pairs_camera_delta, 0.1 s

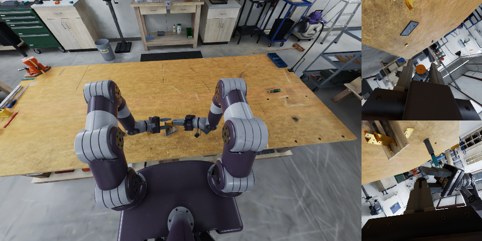R -34 9 755, -92 -3 39, -32 62 -71, 4. L -76 15 767, 82 -11 56, -2 -99 -17, 36. Base. Camera 877, 0 -54 -84

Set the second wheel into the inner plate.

R: position x=+8 y=-1 z=-5 grip=+1 | L: position x=-13 y=+3 z=-9 rotation rx=+0.2 ry=+0.2 rz=-0.1 | base forward=+0 left=+0 turn_left=+0.0
